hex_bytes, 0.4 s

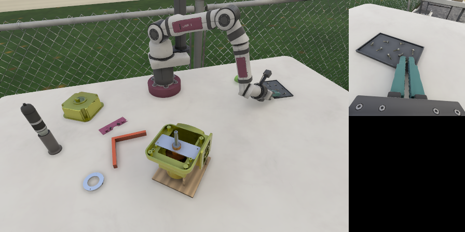R 465 545 774, 79 41 46, 50 0 -86, 6. Camera 561, -2 65 76, 100 4 0

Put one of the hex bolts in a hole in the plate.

8918086CF83E81280CFFF
